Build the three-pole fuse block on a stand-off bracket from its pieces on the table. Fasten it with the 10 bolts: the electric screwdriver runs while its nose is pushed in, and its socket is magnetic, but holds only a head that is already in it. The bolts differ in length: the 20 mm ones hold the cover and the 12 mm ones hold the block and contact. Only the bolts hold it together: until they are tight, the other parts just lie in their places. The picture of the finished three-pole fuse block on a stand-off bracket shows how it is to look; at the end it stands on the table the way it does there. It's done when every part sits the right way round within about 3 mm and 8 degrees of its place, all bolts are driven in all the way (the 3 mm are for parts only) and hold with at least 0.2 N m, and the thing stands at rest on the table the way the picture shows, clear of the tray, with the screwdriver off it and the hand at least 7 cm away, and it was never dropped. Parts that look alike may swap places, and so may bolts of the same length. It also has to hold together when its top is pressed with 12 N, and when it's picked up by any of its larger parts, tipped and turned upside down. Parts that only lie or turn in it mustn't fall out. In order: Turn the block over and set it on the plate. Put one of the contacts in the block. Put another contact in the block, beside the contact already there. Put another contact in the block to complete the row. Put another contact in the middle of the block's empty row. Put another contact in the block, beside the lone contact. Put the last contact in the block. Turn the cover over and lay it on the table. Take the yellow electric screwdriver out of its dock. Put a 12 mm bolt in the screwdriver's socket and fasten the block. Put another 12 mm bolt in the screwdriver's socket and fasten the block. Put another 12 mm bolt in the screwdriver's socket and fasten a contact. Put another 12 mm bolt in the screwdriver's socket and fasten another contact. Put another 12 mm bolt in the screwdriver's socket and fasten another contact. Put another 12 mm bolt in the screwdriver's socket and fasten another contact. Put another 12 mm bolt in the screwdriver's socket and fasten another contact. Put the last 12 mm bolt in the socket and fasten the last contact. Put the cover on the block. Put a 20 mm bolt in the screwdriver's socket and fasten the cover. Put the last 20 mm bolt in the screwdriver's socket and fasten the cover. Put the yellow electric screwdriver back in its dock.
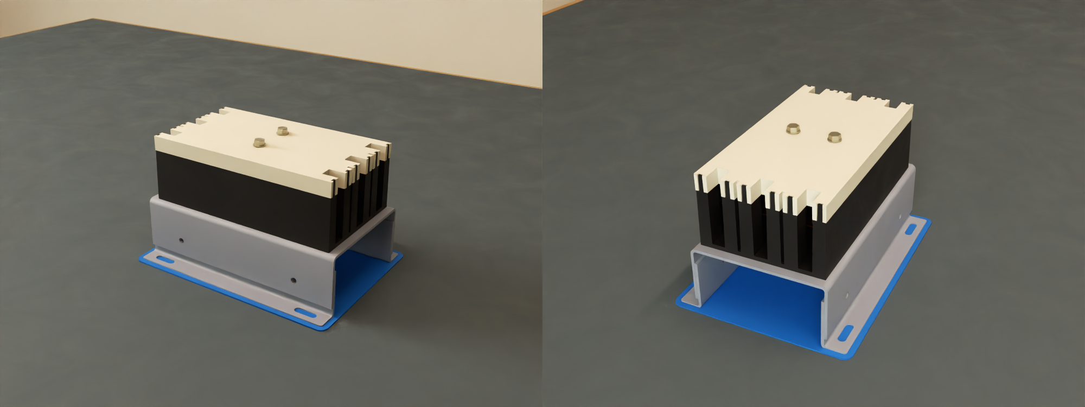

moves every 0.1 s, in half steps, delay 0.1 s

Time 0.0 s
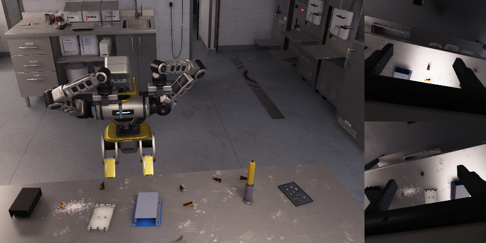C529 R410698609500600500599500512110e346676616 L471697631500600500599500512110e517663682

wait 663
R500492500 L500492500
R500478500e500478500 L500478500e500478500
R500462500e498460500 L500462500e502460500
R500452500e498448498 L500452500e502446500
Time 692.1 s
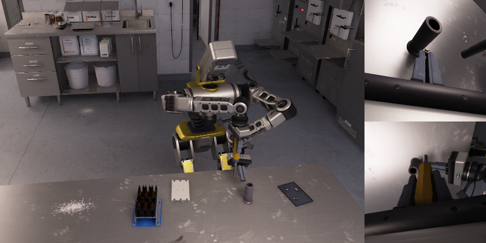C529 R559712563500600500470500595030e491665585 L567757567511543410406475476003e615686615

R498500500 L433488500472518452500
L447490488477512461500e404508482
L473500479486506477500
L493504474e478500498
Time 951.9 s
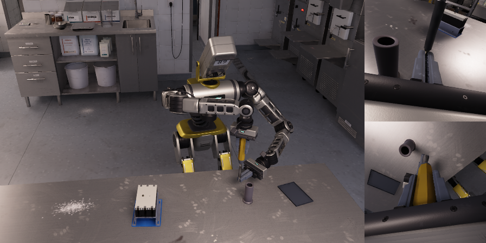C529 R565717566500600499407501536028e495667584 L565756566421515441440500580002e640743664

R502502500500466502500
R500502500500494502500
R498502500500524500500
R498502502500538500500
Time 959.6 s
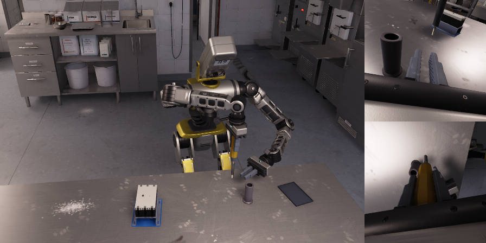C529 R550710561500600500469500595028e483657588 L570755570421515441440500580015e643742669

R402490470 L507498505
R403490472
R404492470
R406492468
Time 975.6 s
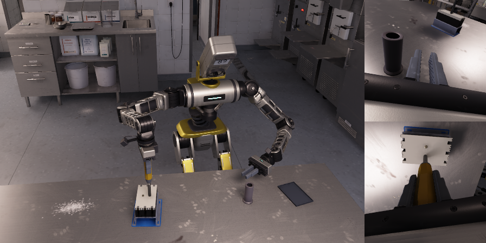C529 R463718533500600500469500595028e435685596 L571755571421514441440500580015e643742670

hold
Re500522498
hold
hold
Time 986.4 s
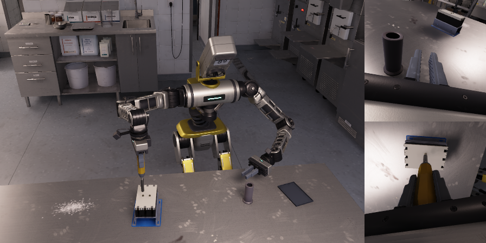C529 R456711533499600500469500595028e434680598 L571755571421515441440500580015e643742670

R498516500e495500503
R498512500
R500506500
R500504500
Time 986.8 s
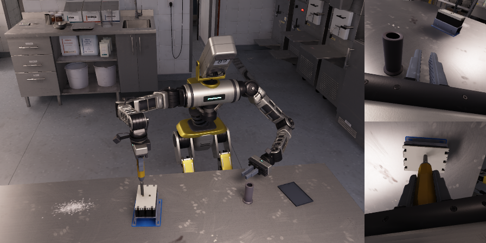C529 R456715533499600499469500595028e433680598 L571755571421515441440500580015e643742670

R500502500
hold
R500498500
hold
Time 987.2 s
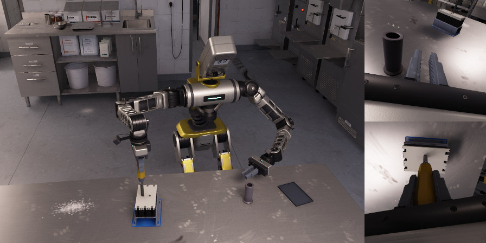C529 R456716533499600500469500595028e433680599 L571755571421515441440500580015e643742670

hold
hold
R500496500
R500494500
R500492500
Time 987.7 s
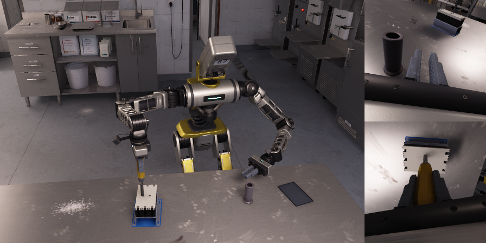C529 R456715533499600500469500595028e433680598 L571755571421515441440500580015e643742670

hold
hold
R502500502
R502502502
hold
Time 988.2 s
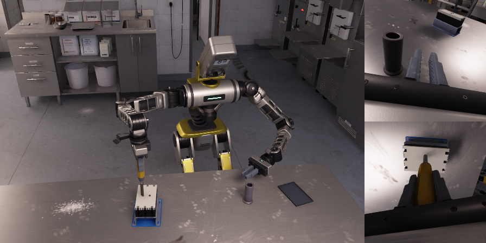C529 R456715533499600499469500595028e433680598 L571755571421515441440500580015e643742670

R500500500
hold
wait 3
R500500502
R500504502
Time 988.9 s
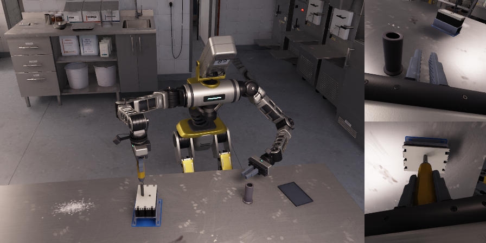C529 R456716533499600500469500595028e433680599 L571755571421515441440500580015e643742670

R500506500
R500508500
R500510500
R500510500
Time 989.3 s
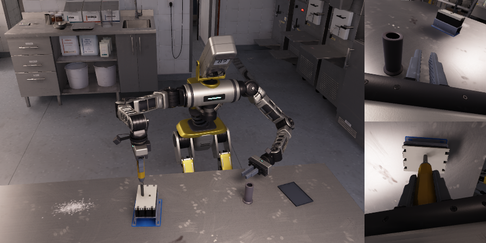C529 R456716533499600499469500595028e433681599 L571755571421515441440500580015e643742670

R500510500
R500510498
hold
R496510499
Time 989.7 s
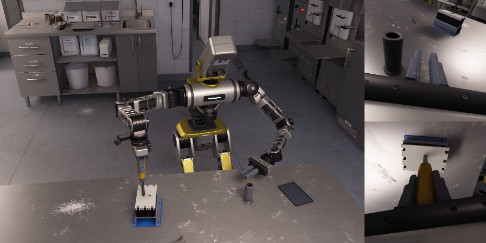C529 R456717533499600499469501595028e433681599 L571755571421515441440500580015e643742670

R501510496
R496512497
R500510500
R498512498
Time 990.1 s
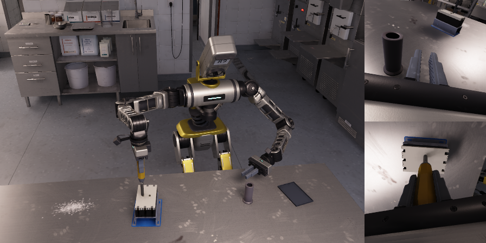C529 R457717533500600500469500595028e433681599 L571755571421514441440500580015e643742670

hold
R499512496
hold
R500514500
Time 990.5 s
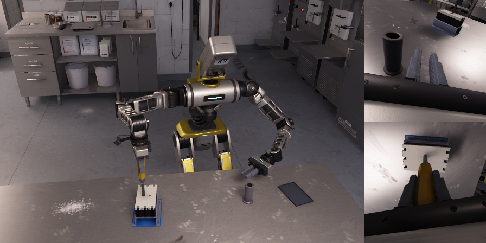C529 R456717533499600499469501595028e432681599 L571755571421514441440500580015e643742670

hold
hold
hold
hold
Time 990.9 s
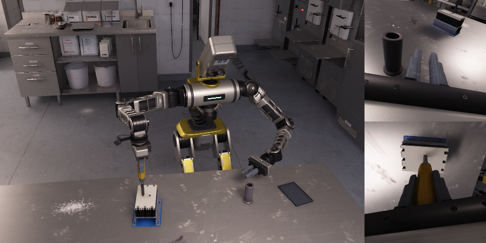C529 R457717533500600499469501595028e432681599 L571755571421514441440500580015e643742670

hold
Re501538494
hold
hold
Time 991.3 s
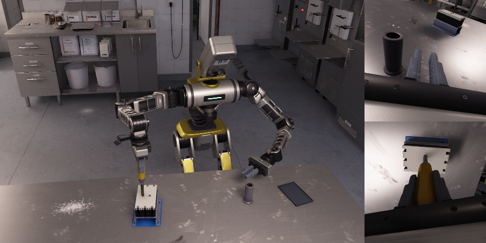C529 R456717534499600501469499595027e433685597 L571755571421514441440500580015e643742670

R495512495
R496510501
R501514496
R496512497
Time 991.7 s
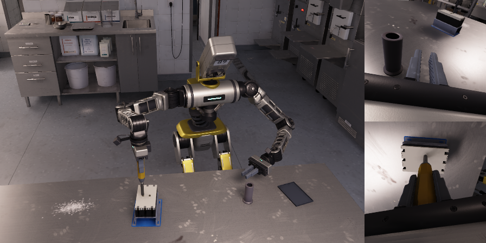C529 R457717533500600500469500595028e433685598 L571755571421514441440500580015e644742670

hold
hold
R494514497
R500514500
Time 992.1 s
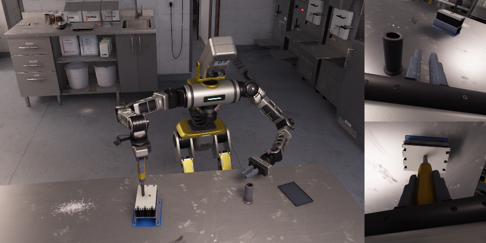C529 R456717533499600499469501595028e433685598 L571755571421515441440500580015e643742670

hold
hold
hold
hold
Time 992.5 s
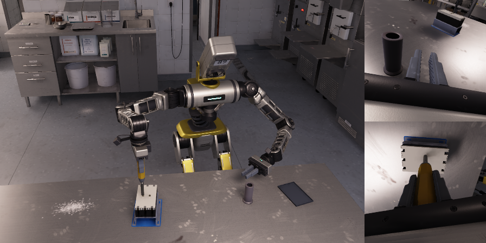C529 R457717533500600499469501595028e433685598 L571755571421514441440500580015e643742670

hold
Re500522498
hold
hold
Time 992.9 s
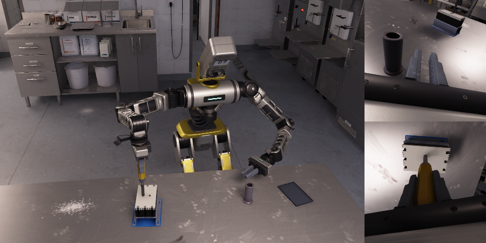C529 R456717533499600500469500595027e434687597 L571755571421514441440500580015e644742670

hold
R496512501
hold
hold
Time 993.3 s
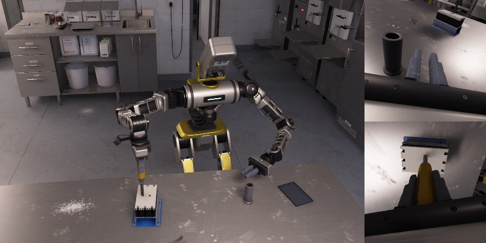C529 R456717534499600500469500595028e434687597 L571754571421514441440500580015e644742670

R494514499
hold
hold
hold
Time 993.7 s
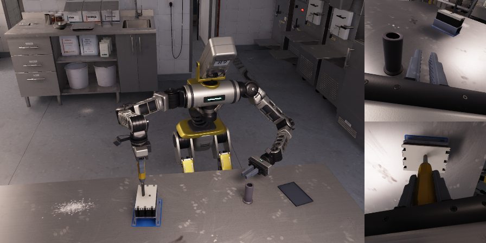C529 R456717533498600499469500595028e434687597 L571754571421514441440500580015e644742670

R501514496
hold
hold
hold
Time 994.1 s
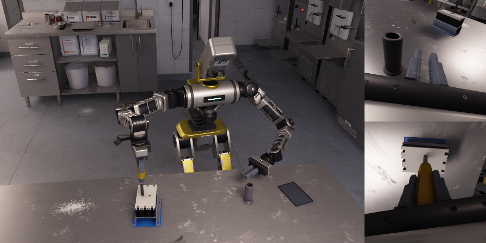C529 R456717533500600500469500595028e433687597 L571754571421514441440500580015e644742670

hold
hold
Re498516500
R500510500
